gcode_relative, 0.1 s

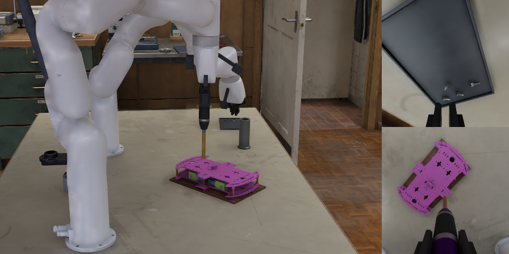R 377 -49 295, -2 0 -100, -7 -100 0, 31. L 576 641 57, 18 30 -94, -86 52 0, 9. Camera 208 -1636 709, 8 95 -30, 100 -8 0

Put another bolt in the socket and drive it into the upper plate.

T1 G91 G1 X0.0 Y0.0 Z0.0 A0.0 B0.0 C0.0 S19.1
T2 G91 G1 X-0.5 Y-0.1 Z-4.7 A0.1 B-0.1 C-1.8 S9.5
